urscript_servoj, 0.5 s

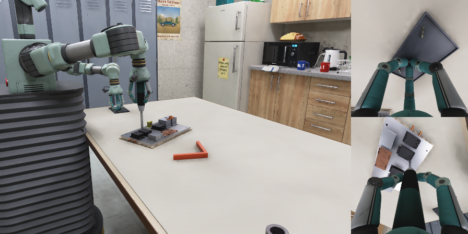R joints 109 52 -104 118 -112 100 101, 439 -243 171, 5 2 -100, -39 92 -1, 26, tips 0 -22 145, 21 13 146, -14 9 145. L joints 68 51 -76 106 -136 102 87, 483 256 19, 6 -8 -100, 42 91 -5, 7, tips 0 11 147, 10 -6 147, -10 -6 147. Torso joints 285. Base. Camera -10 -1335 421, 48 83 -27, 87 -50 1
servoj([1.9105, 0.9016, -1.8222, 2.0666, -1.9597, 1.7503, 1.7637]) # right
rq_move(208) # right
set_thumb([0.000, -0.022, 0.145]) # right
set_index([0.021, 0.013, 0.146]) # right
set_middle([-0.014, 0.009, 0.145]) # right
servoj([1.1860, 0.8897, -1.3331, 1.8566, -2.3721, 1.7744, 1.5246]) # left
rq_move(242) # left
set_thumb([0.000, 0.011, 0.147]) # left
set_index([0.010, -0.006, 0.147]) # left
set_middle([-0.010, -0.006, 0.147]) # left
set_torso([0.285])
set_base([0.000, 0.000, 0.0000])

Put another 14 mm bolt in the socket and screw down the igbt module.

servoj([1.9041, 0.9009, -1.8238, 2.0650, -1.9641, 1.7462, 1.7650]) # right
rq_move(234) # right
set_thumb([0.000, 0.007, 0.128]) # right
set_index([-0.014, -0.010, 0.119]) # right
set_middle([0.019, -0.011, 0.116]) # right
servoj([1.1797, 0.8890, -1.3324, 1.8533, -2.3719, 1.7673, 1.5255]) # left
rq_move(255) # left
set_thumb([0.000, 0.001, 0.144]) # left
set_index([-0.001, 0.001, 0.142]) # left
set_middle([0.001, 0.001, 0.142]) # left
